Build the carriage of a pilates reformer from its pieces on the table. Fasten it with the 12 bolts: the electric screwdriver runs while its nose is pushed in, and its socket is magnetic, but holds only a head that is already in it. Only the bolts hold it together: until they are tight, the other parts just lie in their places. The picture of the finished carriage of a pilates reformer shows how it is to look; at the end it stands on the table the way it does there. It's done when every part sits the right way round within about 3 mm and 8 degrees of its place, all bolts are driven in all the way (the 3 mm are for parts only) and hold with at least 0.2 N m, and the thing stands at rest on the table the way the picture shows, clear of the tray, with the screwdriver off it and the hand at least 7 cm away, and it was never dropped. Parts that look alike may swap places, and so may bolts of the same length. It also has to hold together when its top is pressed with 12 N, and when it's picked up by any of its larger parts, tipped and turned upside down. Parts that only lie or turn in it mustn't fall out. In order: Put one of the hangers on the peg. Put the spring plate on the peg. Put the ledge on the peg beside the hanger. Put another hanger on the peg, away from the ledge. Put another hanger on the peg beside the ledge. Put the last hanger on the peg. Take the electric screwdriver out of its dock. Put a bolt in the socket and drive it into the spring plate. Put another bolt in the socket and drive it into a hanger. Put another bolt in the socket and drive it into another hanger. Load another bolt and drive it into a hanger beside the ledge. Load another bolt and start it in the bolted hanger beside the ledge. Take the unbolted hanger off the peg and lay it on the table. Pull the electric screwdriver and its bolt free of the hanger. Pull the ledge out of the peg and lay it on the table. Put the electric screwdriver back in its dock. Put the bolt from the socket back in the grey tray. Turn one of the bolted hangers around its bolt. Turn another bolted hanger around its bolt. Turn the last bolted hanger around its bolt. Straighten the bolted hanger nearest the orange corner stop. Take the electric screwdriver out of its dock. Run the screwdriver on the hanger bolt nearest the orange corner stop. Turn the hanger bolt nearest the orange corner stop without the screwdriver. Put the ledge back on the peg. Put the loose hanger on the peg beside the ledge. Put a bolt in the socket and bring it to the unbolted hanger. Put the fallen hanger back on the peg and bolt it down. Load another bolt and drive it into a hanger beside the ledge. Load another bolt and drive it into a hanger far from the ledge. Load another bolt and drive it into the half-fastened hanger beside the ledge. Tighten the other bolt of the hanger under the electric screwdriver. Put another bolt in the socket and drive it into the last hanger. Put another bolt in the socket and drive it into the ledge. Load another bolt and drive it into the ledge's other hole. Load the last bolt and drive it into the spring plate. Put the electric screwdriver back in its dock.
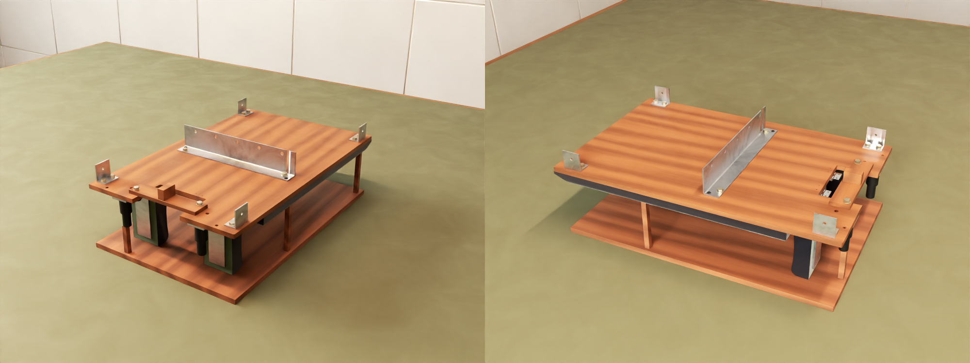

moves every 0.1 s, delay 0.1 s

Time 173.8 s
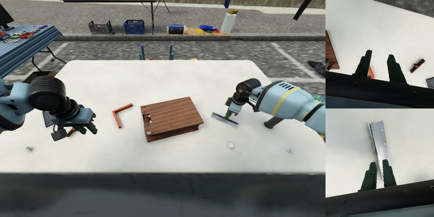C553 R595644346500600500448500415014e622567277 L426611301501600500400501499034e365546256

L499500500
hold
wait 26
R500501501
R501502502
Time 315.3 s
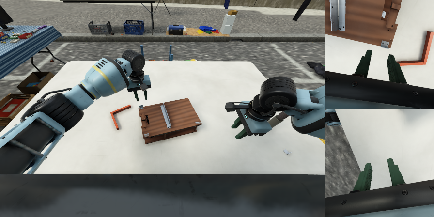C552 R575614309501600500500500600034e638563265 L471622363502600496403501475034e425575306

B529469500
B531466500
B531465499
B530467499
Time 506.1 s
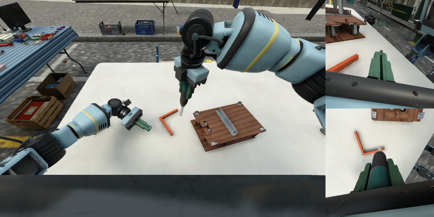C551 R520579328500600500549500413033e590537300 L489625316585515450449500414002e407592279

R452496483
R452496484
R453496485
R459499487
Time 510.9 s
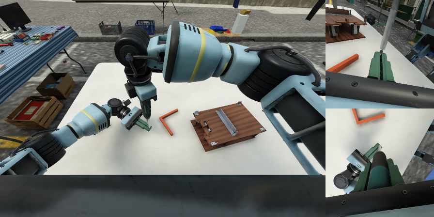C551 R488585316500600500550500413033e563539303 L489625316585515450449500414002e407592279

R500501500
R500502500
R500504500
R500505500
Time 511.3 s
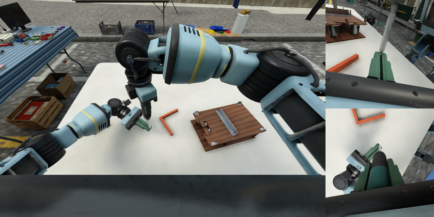C551 R488586316500600500550500413033e563540304 L489625316585515450449500414002e407592279

R500505500
R500506500
hold
L501497500499500499500
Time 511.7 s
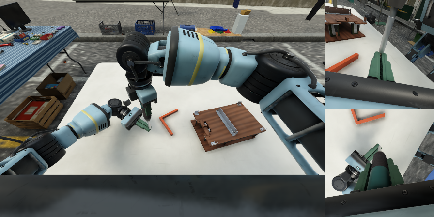C551 R488588316500600500550500413033e563541304 L488626316585516450449500414002e407592279

L501497500498500497500
L501497499497500495500
L501498499496500493500
L501498499496500492500
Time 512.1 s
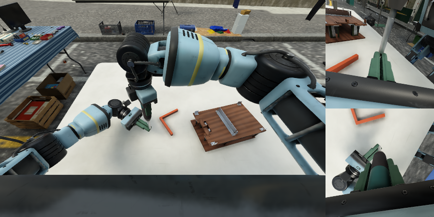C551 R488588316500600500550500413033e563540304 L489625316586509449449500414003e409594279

L501498499496500492500
R500501500 L501498500497500494500
R500498500 L501498500
R500496500 L500499500499500499500
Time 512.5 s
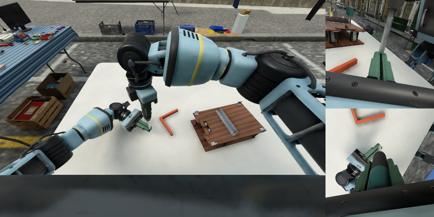C551 R488587316500600500550500413033e563540304 L489625316586500449449500414003e413596279

L500499500
hold
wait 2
L500500499
hold
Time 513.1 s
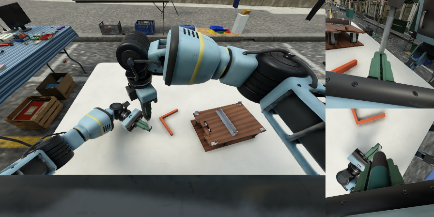C551 R488587317500600500550500413033e563540304 L489625316586500449449500414002e413596279

hold
hold
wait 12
L500500500500500500507
hold
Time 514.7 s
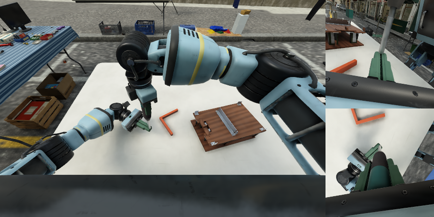C551 R488587317500600500550500413033e563540304 L489625316586500449449500414003e412596279

hold
hold
R500496500 L498500501
R500492500 L494500503
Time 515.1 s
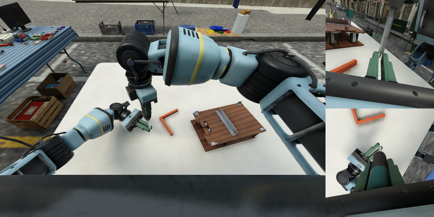C551 R488586317500600500550500413033e563540304 L488625316586500449449500414007e413596279

R503486499 L487501507500500501500
R509481499 L479502510500500504500
R521481500 L471503513500500510500
R535486501 L464505514499499518500
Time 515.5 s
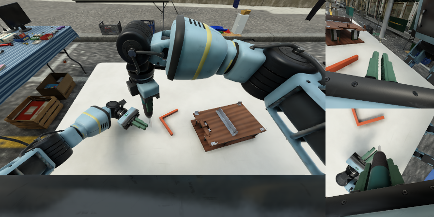C551 R494579316500600501550501413033e567537303 L478626321586509449450494414007e411593281

R546493501 L461507514498498524500e474475506
R551498501e548499494 L460507514498496528500
R551500501 L460507514499495530500
R551499501 L460507513500493530500
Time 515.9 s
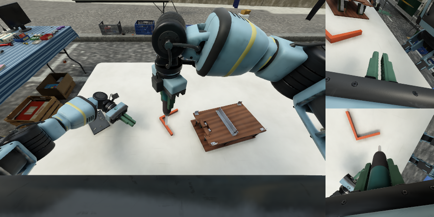C551 R513578317500600501550501413033e587536301 L463628326580538453460476412007e399582282

R551499501 L461507513500492530500
R552499501 L461508513500490531500
R552500500 L461507514502488531500
R552500500 L461506514503487530500
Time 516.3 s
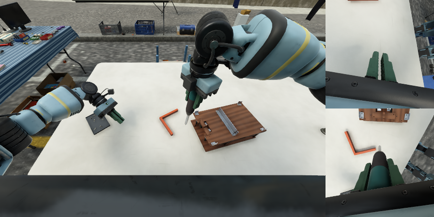C551 R538578317500600500550500413033e607538293 L444632333558575466492464407007e390571281

R551499501e540500473 L460505514504486528500
R551499501 L459505514505485527500
R552500501 L457504514507485527500
R552502501 L457506513507485526500
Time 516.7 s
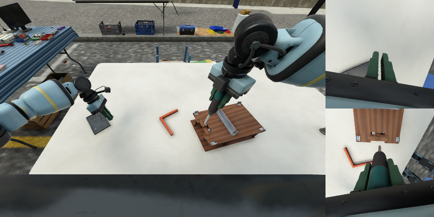C551 R558580324500600500550500413033e622541287 L424636346529594483525476406007e382565286

R552500502 L456503515508485523500
R552500501 L455504516509485520500e492489497
R551500501 L461510513508488516500
R550500501 L472516510505492511500
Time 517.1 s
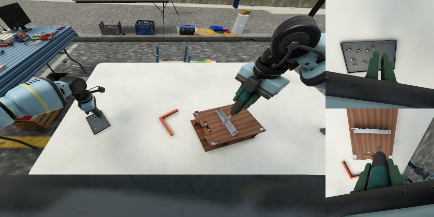C551 R580580318500600500550500413033e635541267 L410637345506600497546495411007e381560278

R550500501e518498470 L484517506503496506500
R551501501 L494513502
R551500501 L499507500
R551499501 L501505499
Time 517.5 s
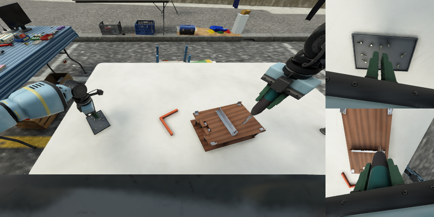C551 R602581318500600500550500413033e642541254 L406643347501600500550499413007e382562278

R550499501
R549500501
R543502501 L500500500
R533505500
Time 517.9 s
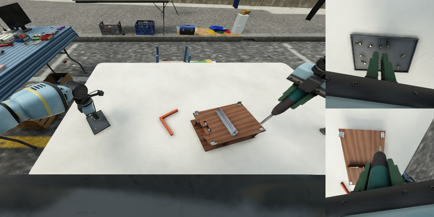C551 R624582318500600500550500413033e645542246 L407643347501600500549499413007e382562278

R521507500
R510507500
R502505500
R499503500
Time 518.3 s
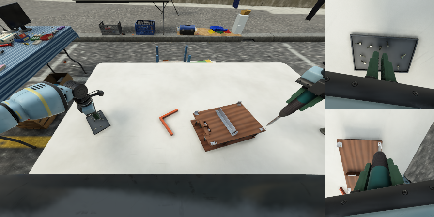C551 R628585318500600500550500413033e646542244 L406643347501600500549499413007e382562278

hold
hold
hold
hold
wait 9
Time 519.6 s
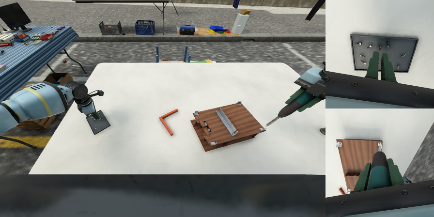C551 R628585318500600500550500413033e646542244 L407643347501600500549499413007e382562278

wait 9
R501500501
R501502503
R501504503
R500504501
R500504500
